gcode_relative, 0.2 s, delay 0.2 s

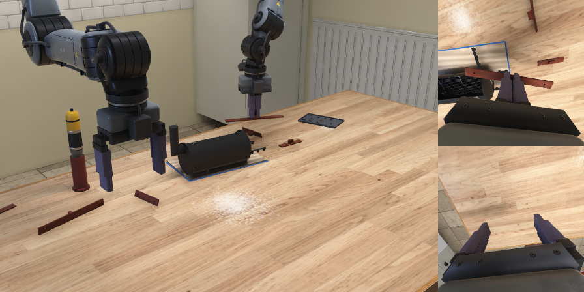R 557 -284 267, 0 0 -100, 0 100 0, 94. L 157 386 128, 0 0 -100, 46 89 0, 7. Base. Camera 1274 -682 647, -71 59 -38, 64 77 -1

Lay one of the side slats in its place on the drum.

T2 G91 G1 X-15.8 Y-42.1 Z5.3 A0.0 B0.0 C4.7 S0.0
